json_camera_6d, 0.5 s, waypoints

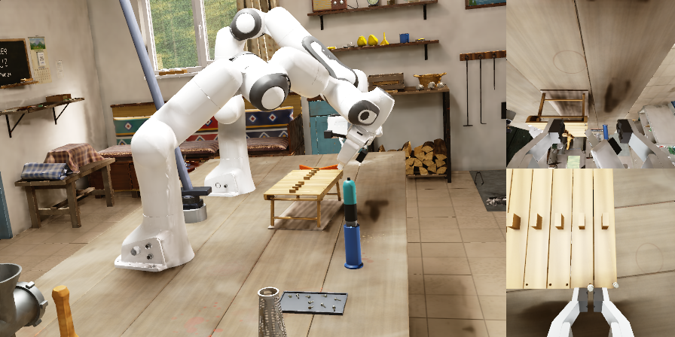R 300 -12 1960, -44 81 39, 36 -23 90, 6. L 372 -84 2136, -6 98 -18, 93 -1 -36, 60. Camera 579, -9 -97 -22
{"right": {"position": [0.300, -0.012, 1.960], "rotation": [-0.821, -0.539, 0.189, 0.361, -0.234, 0.903], "gripper": 0.006}, "left": {"position": [0.372, -0.084, 2.136], "rotation": [0.355, 0.193, 0.915, 0.933, -0.011, -0.360], "gripper": 0.060}}

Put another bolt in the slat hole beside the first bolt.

{"right": {"position": [0.302, -0.008, 1.960], "rotation": [-0.812, -0.552, 0.188, 0.356, -0.213, 0.910], "gripper": 0.000}, "left": {"position": [0.372, -0.084, 2.136], "rotation": [0.355, 0.193, 0.915, 0.933, -0.011, -0.360], "gripper": 0.060}}
